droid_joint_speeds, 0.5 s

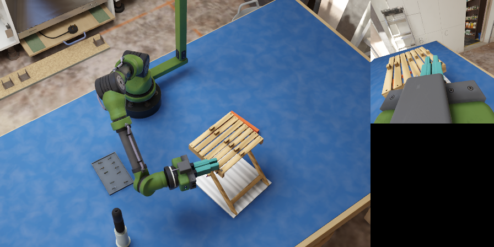R joints 48 51 31 85 34 101 -158, 498 -21 226, 28 96 2, 96 -28 -1, 6. Camera 1139 -574 1605, -48 33 -81, 57 82 0

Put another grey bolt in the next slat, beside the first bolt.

[0.00, 0.01, 0.00, 0.00, 0.00, 0.00, -0.01, 1.00]
